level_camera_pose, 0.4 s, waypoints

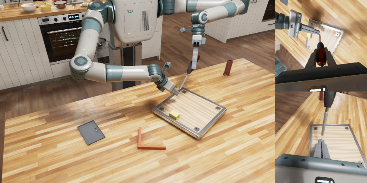R 217 718 983, 55 74 38, 57 0 -82, 2. L 310 577 1036, -7 91 -42, 28 42 86, 32. Camera 820, 0 58 81, 100 0 0
R554680496555574538557500418002 L578644509493591458528542586032

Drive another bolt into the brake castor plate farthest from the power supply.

R555679496556574539557500418000 L578644509493591458528542586022
